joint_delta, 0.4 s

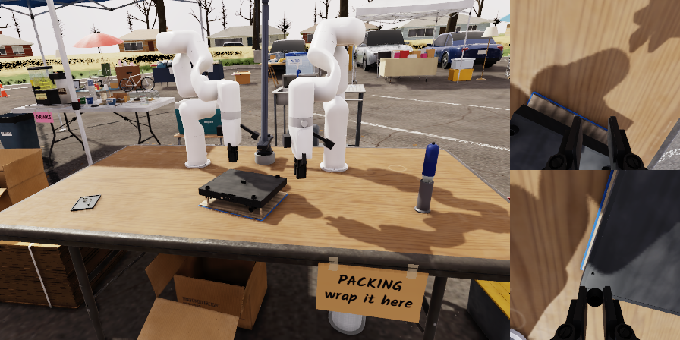R joints 50 -14 -3 148 -2 46 -43, 306 -74 135, 0 -1 -100, 100 1 0, 15. L joints 86 1 -69 130 2 49 -59, 480 198 150, -1 -1 -100, 97 26 -1, 26. Camera 1441 247 524, -91 -19 -36, -19 98 -5

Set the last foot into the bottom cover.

R502526501515509458496485 L500499500500499499501500
